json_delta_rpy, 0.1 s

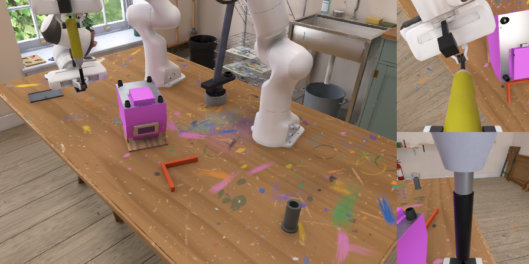R 579 -84 235, 21 97 -16, 98 -21 0, 2. L 582 -73 449, 0 1 -100, -83 56 1, 33. Camera 1031 974 735, -58 -61 -54, -73 69 0

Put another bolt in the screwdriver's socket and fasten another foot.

{"right": {"grip": 0.05}, "left": {"position": {"x": -0.5, "y": -0.7, "z": 0.0}, "rotation": {"roll": 0.0, "pitch": 0.0, "yaw": 2.9}, "grip": 0.00}}
